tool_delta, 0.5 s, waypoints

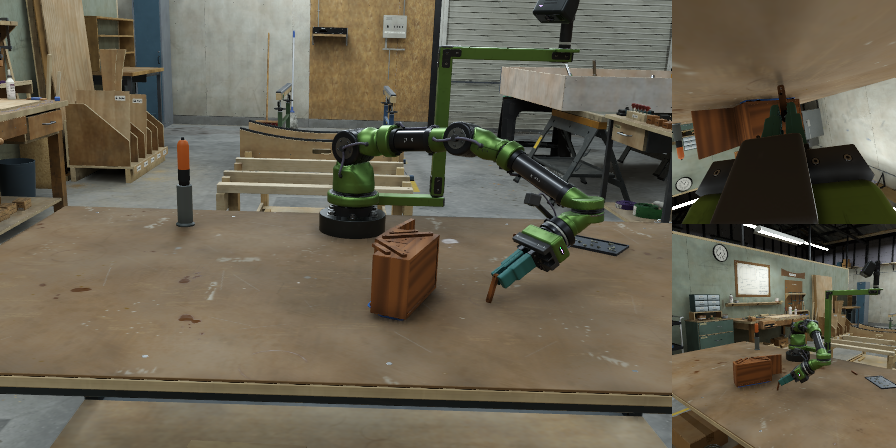R 325 425 1211, -78 55 -31, 37 0 -93, 10. Camera 473, 1 26 97, 100 -3 0

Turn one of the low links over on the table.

R515499489501535499497
